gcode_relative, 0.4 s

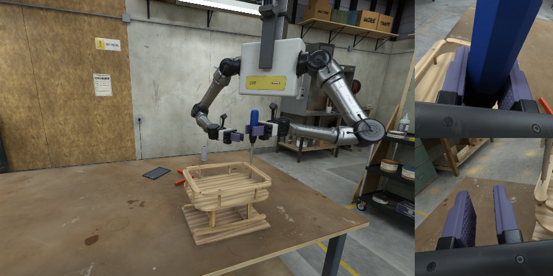R 252 -53 275, 18 98 -1, 98 -18 0, 22. L 387 54 351, 88 -47 -1, -47 -88 -1, 32. Base. Camera 1154 319 519, -82 -51 -25, -54 84 3

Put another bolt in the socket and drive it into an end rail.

T2 G91 G1 X-1.1 Y-0.6 Z5.8 A0.0 B0.0 C0.0 S20.5
